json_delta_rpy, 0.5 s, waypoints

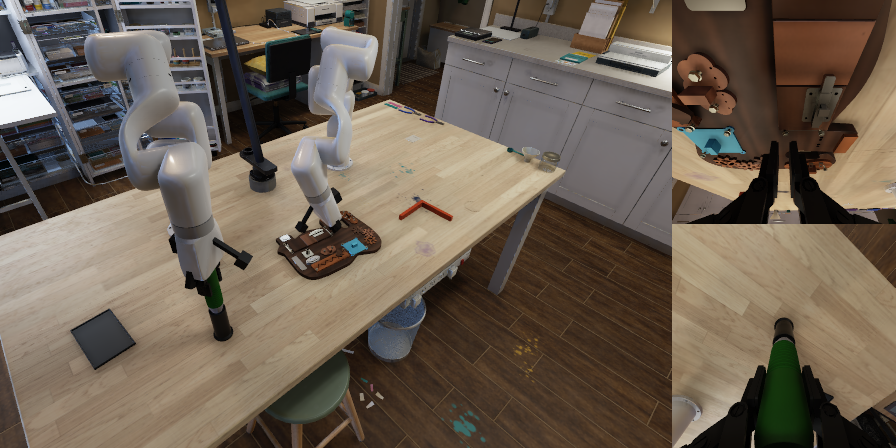R 495 -444 195, 0 0 -100, 58 -82 0, 37. L 400 5 56, 4 37 -93, -99 11 0, 11. Camera 1099 -630 826, -57 53 -63, 66 75 2

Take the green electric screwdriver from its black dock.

{"right": {"position": {"x": -0.3, "y": 0.1, "z": 58.3}, "rotation": {"roll": 0.0, "pitch": 0.0, "yaw": -0.1}, "grip": 0.01}, "left": {"position": {"x": -12.8, "y": -20.4, "z": 16.6}, "rotation": {"roll": -13.3, "pitch": -15.2, "yaw": 16.9}, "grip": 0.00}}
